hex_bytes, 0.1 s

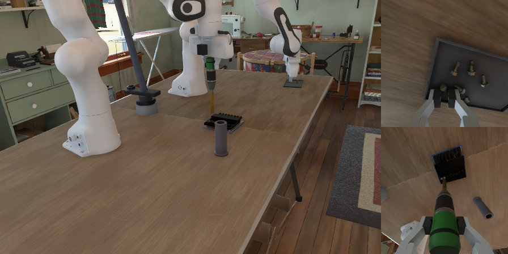R 64 240 1141, 0 100 0, 64 0 -76, 35. L 556 475 1743, -1 100 0, -13 0 -99, 11. Camera 1251, -2 39 92, 100 6 0

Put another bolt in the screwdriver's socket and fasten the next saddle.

8038007FB800800800AFB800800800800800800DDE
